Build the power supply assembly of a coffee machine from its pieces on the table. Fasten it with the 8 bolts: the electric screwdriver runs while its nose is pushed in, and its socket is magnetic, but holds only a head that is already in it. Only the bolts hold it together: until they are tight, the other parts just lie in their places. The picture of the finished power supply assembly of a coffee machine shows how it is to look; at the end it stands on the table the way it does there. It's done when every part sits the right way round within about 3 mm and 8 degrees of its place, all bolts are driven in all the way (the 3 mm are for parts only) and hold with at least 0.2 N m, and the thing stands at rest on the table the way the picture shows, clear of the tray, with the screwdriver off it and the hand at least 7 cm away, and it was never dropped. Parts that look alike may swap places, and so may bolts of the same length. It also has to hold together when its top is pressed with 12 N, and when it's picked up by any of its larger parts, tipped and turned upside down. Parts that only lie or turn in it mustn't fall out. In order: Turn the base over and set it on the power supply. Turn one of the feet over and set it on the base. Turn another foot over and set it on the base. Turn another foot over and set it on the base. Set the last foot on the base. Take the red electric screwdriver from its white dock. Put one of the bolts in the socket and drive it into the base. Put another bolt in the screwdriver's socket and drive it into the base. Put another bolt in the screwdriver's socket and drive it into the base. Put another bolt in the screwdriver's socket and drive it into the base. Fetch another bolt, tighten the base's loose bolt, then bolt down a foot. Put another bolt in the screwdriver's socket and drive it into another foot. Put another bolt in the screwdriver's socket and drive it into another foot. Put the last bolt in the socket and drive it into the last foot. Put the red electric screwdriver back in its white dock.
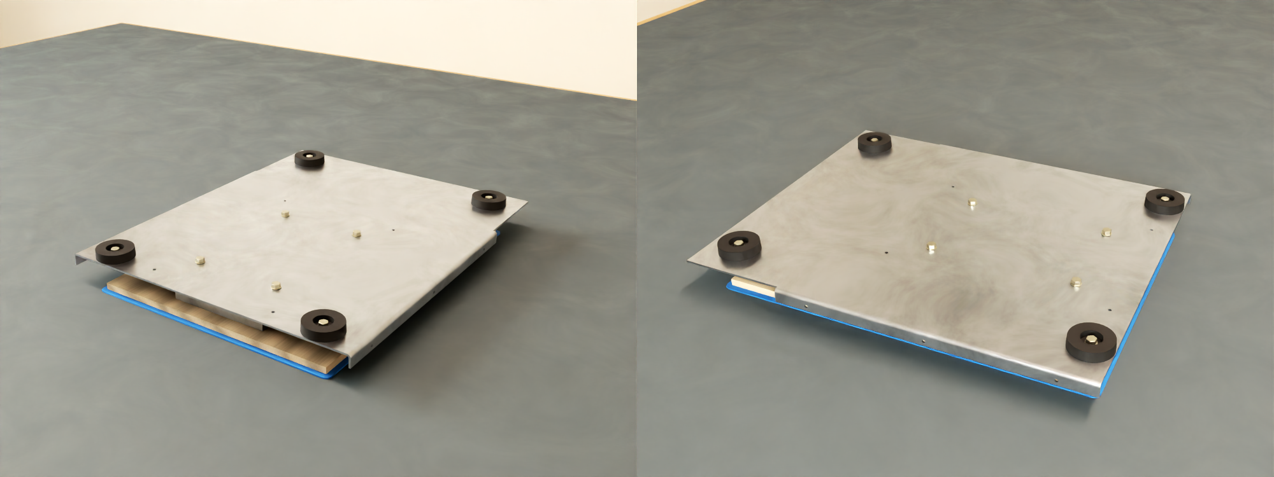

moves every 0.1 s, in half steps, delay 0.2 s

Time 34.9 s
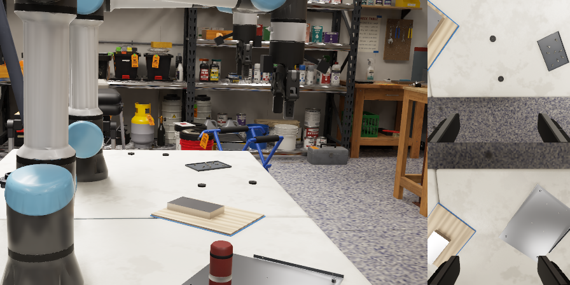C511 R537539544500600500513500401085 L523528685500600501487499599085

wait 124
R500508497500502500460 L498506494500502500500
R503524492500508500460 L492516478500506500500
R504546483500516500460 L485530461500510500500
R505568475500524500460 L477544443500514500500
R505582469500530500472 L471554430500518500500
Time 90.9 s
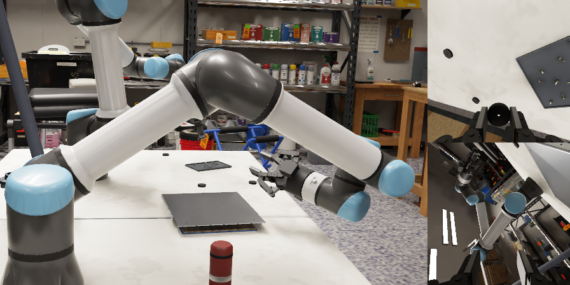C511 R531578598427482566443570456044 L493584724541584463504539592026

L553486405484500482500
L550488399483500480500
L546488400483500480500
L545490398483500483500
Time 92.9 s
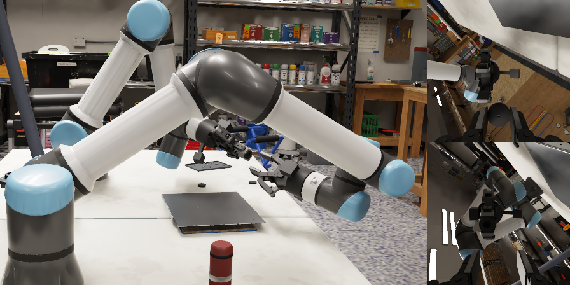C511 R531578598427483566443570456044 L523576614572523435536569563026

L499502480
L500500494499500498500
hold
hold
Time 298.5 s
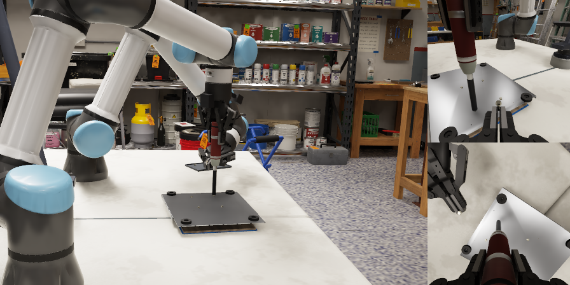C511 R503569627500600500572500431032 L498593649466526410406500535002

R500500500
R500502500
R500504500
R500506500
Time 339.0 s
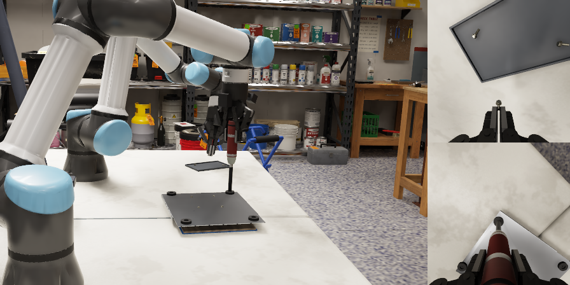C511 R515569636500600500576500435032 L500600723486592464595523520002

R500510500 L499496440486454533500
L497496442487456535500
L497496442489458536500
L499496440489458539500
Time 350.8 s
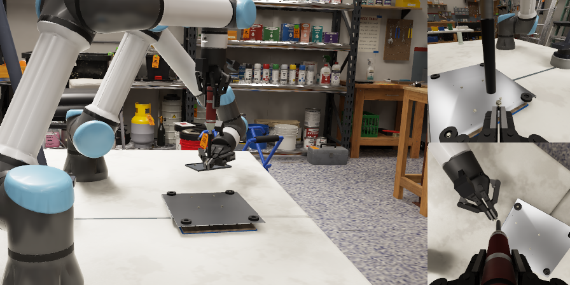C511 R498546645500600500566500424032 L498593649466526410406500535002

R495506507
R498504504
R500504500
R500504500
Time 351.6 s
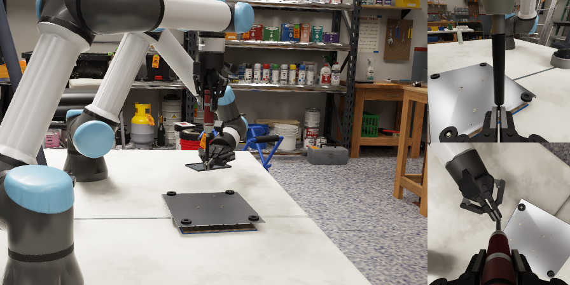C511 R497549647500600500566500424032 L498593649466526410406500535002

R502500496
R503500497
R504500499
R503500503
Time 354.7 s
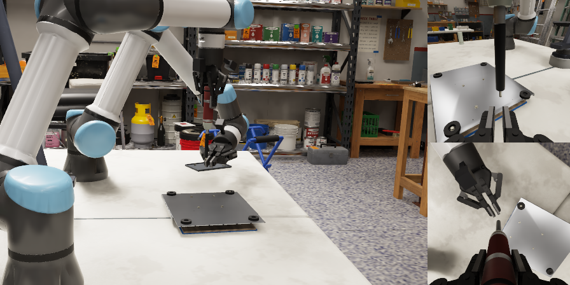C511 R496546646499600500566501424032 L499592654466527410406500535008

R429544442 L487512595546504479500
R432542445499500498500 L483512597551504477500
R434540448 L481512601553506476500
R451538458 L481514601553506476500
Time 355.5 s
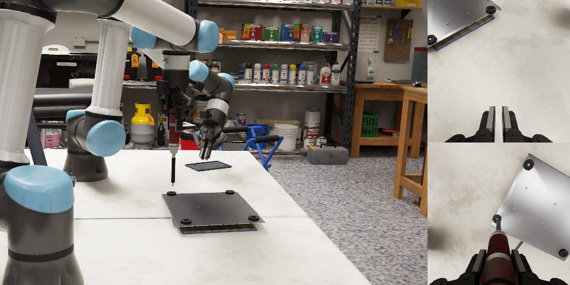C511 R472562627500600500566500424032 L494596696480583448409505542008

R500504500 L484510601554506477500
L484510601554504474500
L482510605554504474500
L483510599553506476500
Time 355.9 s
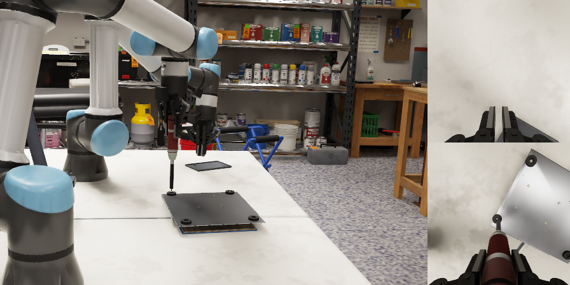C511 R472566627500600500566500424032 L491598718495599484412503547008

L484512595551506477500
L487518577542504482500
L492528552531502487500
L495536528519500492500
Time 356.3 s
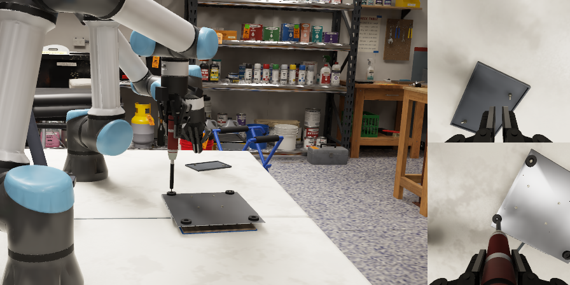C511 R472566627500600500566500424032 L487601739513597519414502551008

L498538510509500498500
L500526500
hold
L500500500
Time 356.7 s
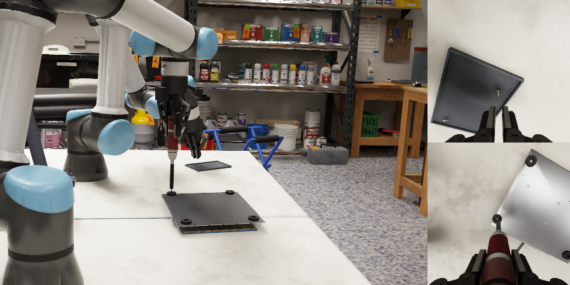C511 R472566627500600500566500424032 L486608744517594529414500551008

hold
hold
hold
hold
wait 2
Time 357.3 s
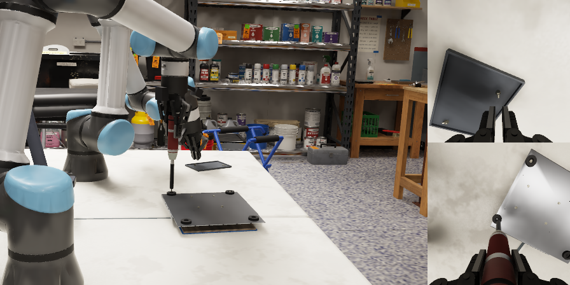C511 R472566627500600500565500424032 L487608744517594529414500551008

hold
hold
hold
hold
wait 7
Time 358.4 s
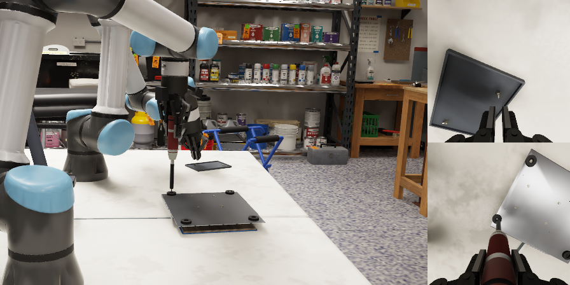C511 R472566627500600500565500424032 L487608744517594529414500551008

hold
hold
hold
hold
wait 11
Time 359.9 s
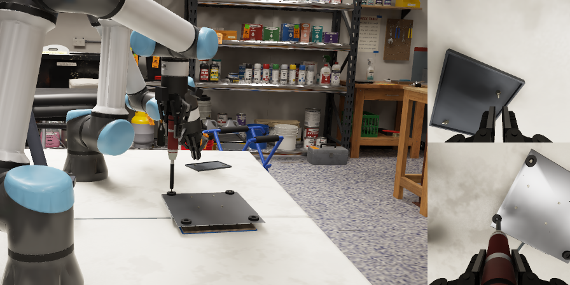C511 R472566627500600500565500424032 L487608744517594529414500551008

hold
hold
hold
hold
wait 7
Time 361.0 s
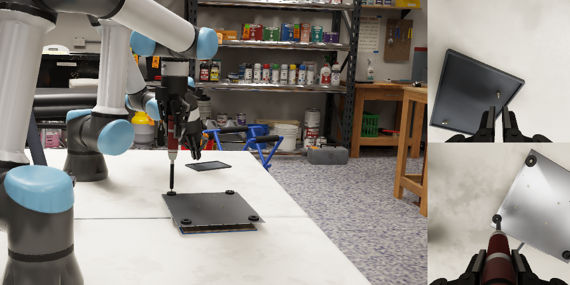C511 R472566627500600500565500424032 L487608744517594529414500551008

hold
hold
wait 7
R498500501 L500502500500498500500
R500502506 L501504502500494500500
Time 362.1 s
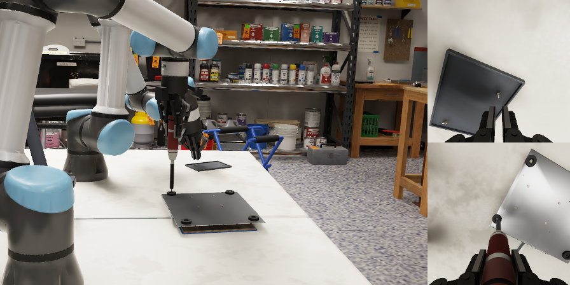C511 R472566627500600500565500424032 L487608744517594529414500551008

R499506508 L501508502500492500500
R500506506 L500510503500492500500
R501504502 L498512501500492500500
L500512500500494500500
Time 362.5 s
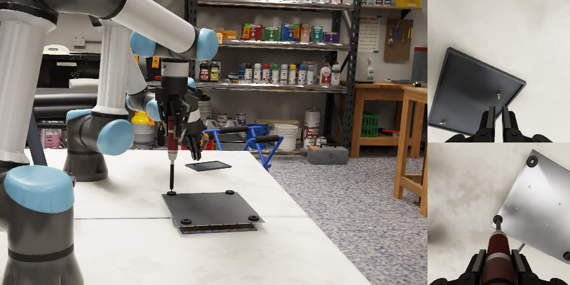C511 R472566628500600500566500424032 L487609744516594530412500548008

R500502500 L502512499
L500510500
R500502500 L500508500
hold
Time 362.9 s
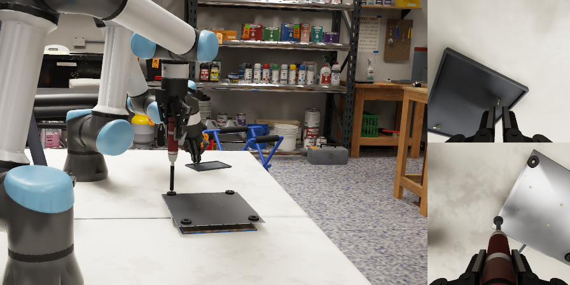C511 R472567628500600500566500424032 L487611744515594531410500544008

L500502500
L500502500
hold
hold
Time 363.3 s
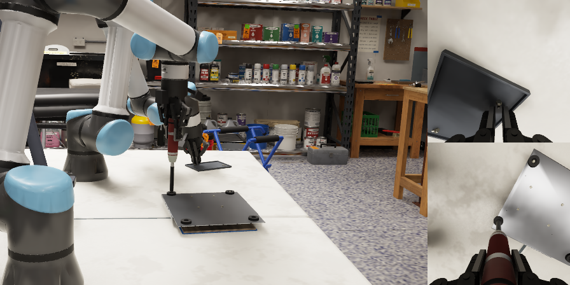C511 R472568628500600500566500424032 L487613744515594531410500544008

hold
hold
hold
hold
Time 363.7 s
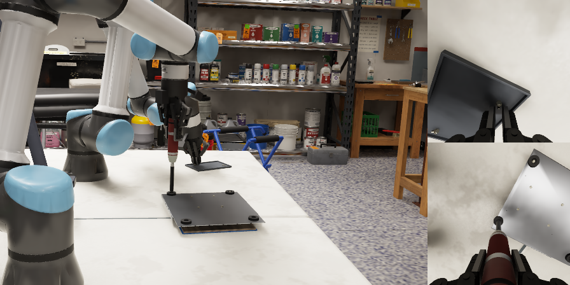C511 R472568628500600500566500424032 L487613744515594531410500544008

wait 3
R499498498
R499498493 L500502500
R499498490
R502500493
R502502499
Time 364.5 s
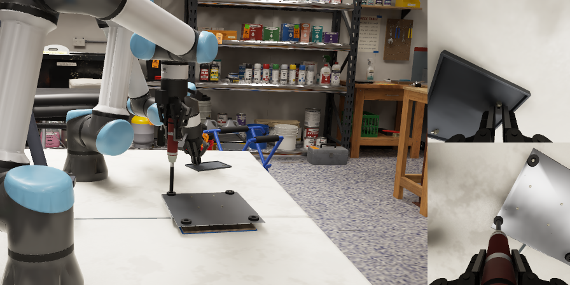C511 R472568627500600500566500424032 L487613744515594531410500544008

R500502500 L500502500500500500497
R498502501
hold
hold
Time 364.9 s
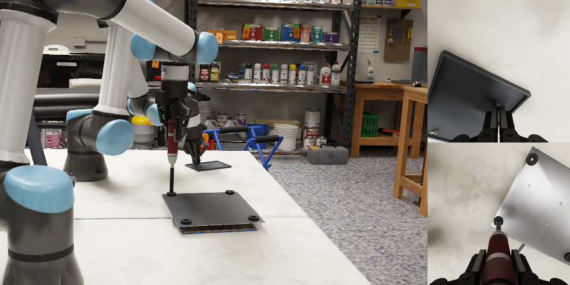C511 R472568626500600500565500424032 L487613744515594531410500544002

hold
hold
L500502500500500500506
hold
hold
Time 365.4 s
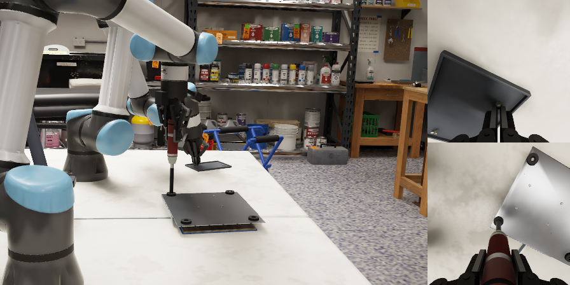C511 R472568626500600500566500424032 L487613744515594531410500544002

L500502500500500500497
L500496500
L500496500500500500496
L501504502
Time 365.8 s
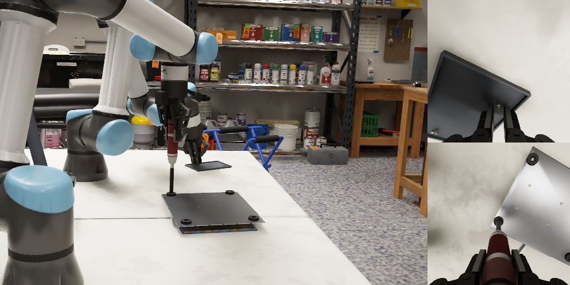C511 R472568626500600500566500424032 L487613744515594531410500544007

L501506502500500500503
L500502500
hold
hold
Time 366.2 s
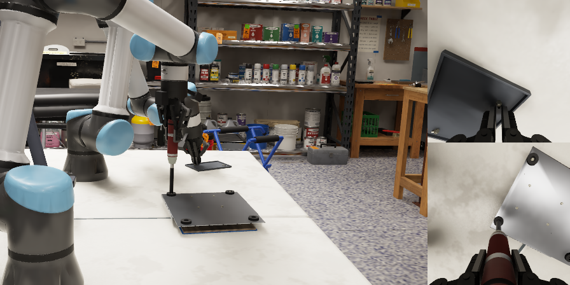C511 R472568626500600500566500424032 L487613744515594531410500544007

L501500502
hold
L500500500
hold
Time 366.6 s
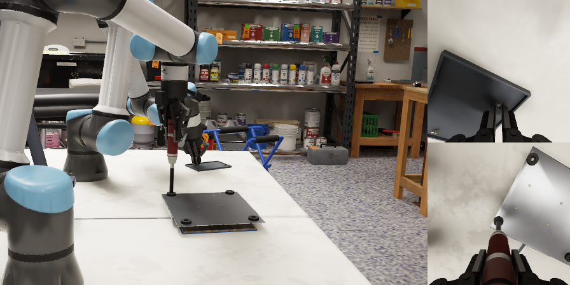C511 R472568626500600500566500424032 L487613744515594530410500544007

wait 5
L500500500500500500493
hold
hold
hold
hold
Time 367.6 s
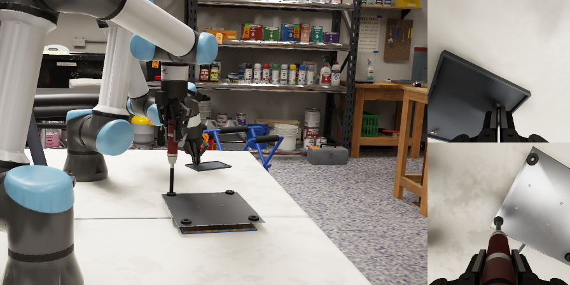C511 R472568626500600500566500424032 L487613744515594531410500544002

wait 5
L500492500
R500500500 L500478500
R500504500 L500460494498500501500
R500506500 L501444489496500501500
R500510500 L504450462484498506500
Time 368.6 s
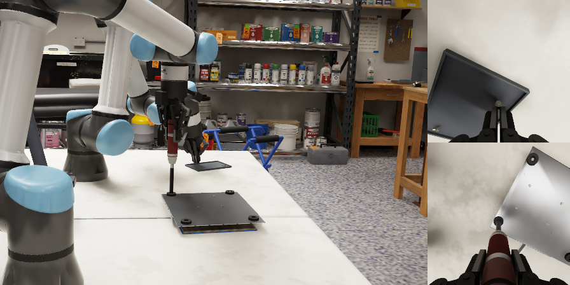C511 R472569626500600500566500424032 L487611744515594531410500544002

R500512500 L508468427469498513500
L512480403463498518500
L512486395459498520500
L511490393458496518500
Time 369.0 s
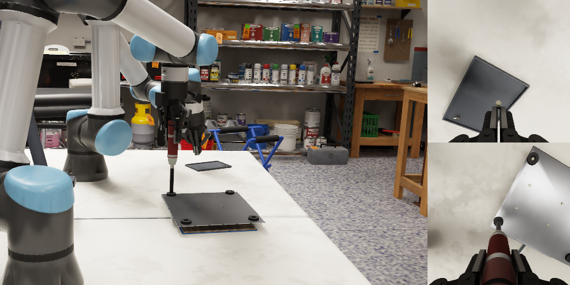C511 R472569626500600500566500424032 L488601736510597520410501544002

R500508500 L511492393456496517500
L512492395456498517500
R499508498 L511492396456498519500
L511492396456496519500
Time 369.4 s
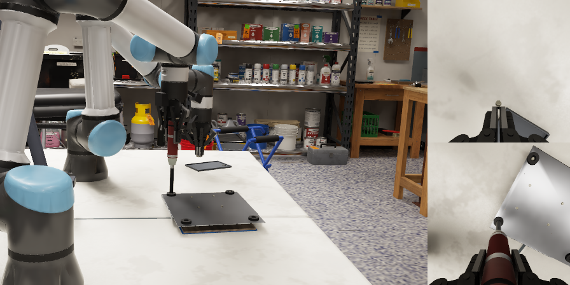C511 R472569627500600499566500424032 L490599713497600491409501541002

L515490395456496517500
R500508500 L515490395456498517500
L514490396455498518500
L514488396455496518500
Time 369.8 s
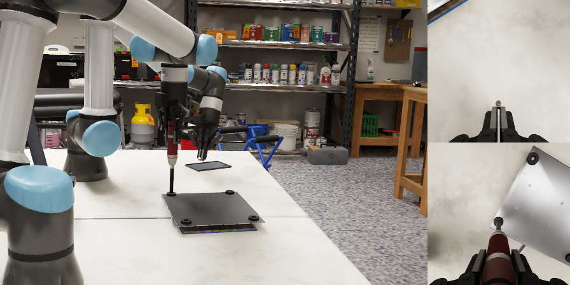C511 R472569626500600500566500424032 L493597690485591462408501539002

R500508500 L514488396458496518500
L513488399459496517500
L514490406461496515500
R499508498 L513492426468496512500
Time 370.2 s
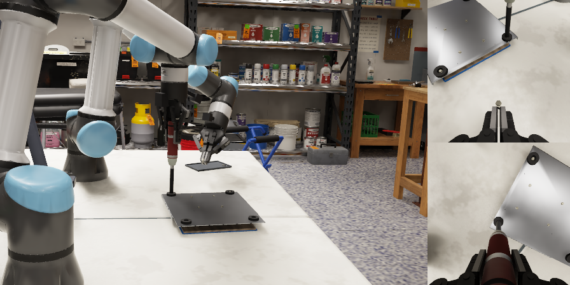C511 R472570626500600500566500424032 L495594668475573437407500537002

L508496445477498510500
R500508500 L505498469485498505500
L501502489
hold
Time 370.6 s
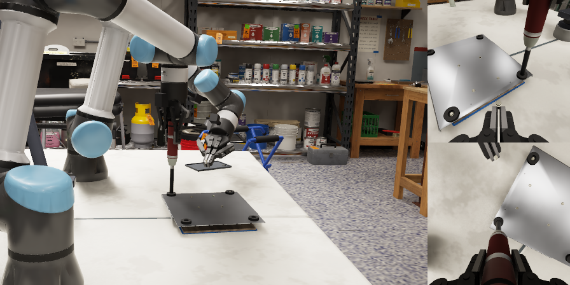C511 R472570626500600500566500424032 L498592651470555422407500536002

hold
R500508500
L500500500
hold
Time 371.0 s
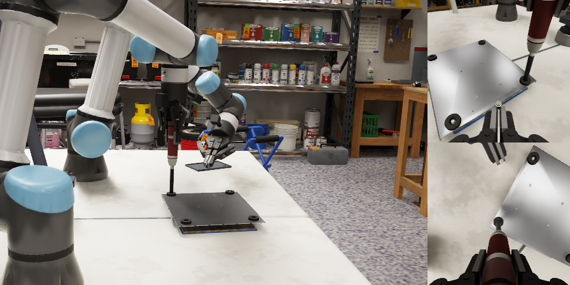C511 R472570627500600499566500424032 L498592650470553420406500535002

R499508498
hold
R500508500
R500508500
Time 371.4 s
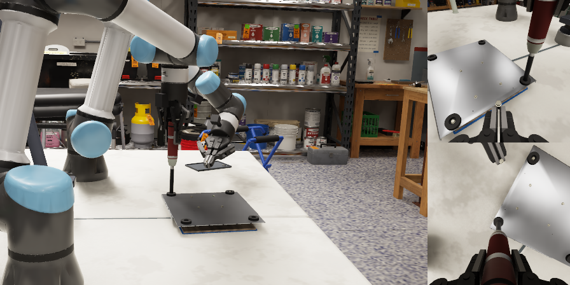C511 R472570626500600500566500424032 L498592650470553420406500535002

hold
hold
R500508500
hold
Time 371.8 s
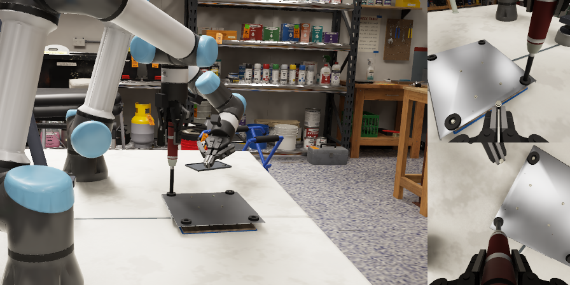C511 R472570626500600500566500424032 L498592650470553420406500535002

hold
R499508498
hold
R500508500
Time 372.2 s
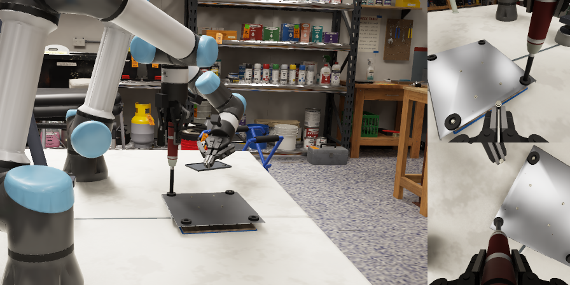C511 R472570627500600499566500424032 L498592650470553420406500535002

hold
hold
R500508500
hold
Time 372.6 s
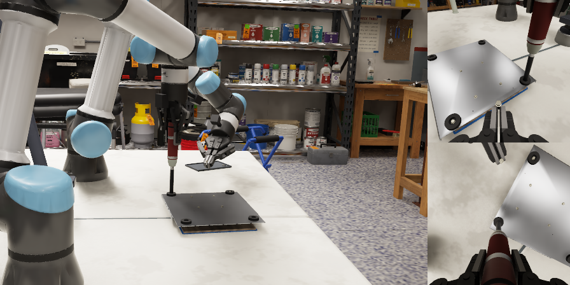C511 R472570627500600499566500424032 L498592650470553420406500535002

hold
hold
hold
hold
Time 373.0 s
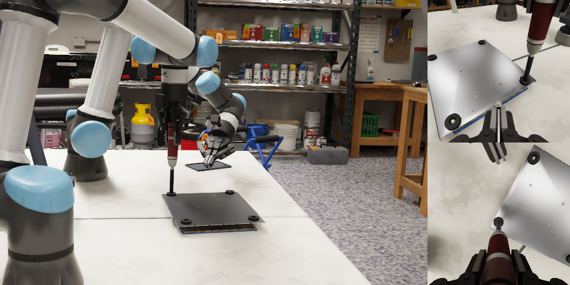C511 R472571627500600499566500425032 L498592650470553420406500535002

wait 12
R497500500
R497488500
R499478498
R500466500
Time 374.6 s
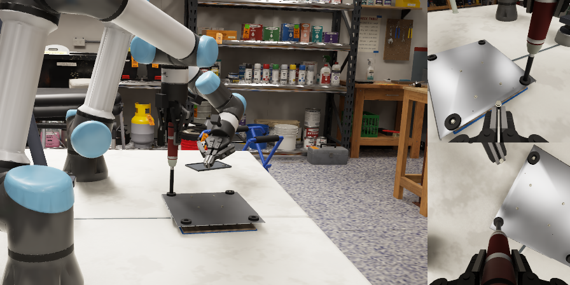C511 R472570627500600499566500424032 L498592650470553420406500535002

R515450511500494500500
R532442522500486500500
R551442535500478500500
R565444545500474500500
